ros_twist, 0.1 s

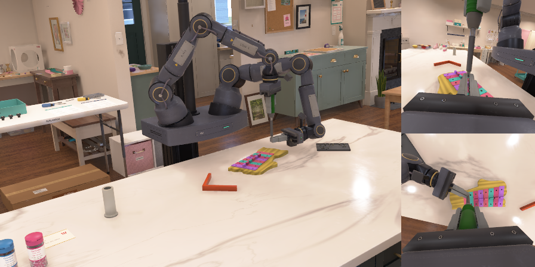R 401 139 988, -1 0 -100, 35 -94 0, 29. L 404 147 851, -20 -98 0, -98 20 0, 3. Base. Camera 1759 -1112 1434, -80 52 -28, 56 83 -7

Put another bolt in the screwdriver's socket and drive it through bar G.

right_twist: {linear: {x: 0.001, y: 0.010, z: -0.002}, angular: {x: 0.00, y: 0.00, z: 0.00}}
right_gripper: {position: 0.000}
left_twist: {linear: {x: 0.000, y: 0.000, z: 0.000}, angular: {x: 0.00, y: 0.00, z: 0.00}}
left_gripper: {position: 0.000}
cmd_vel: {linear: {x: 0.000, y: 0.000}, angular: {z: 0.00}}
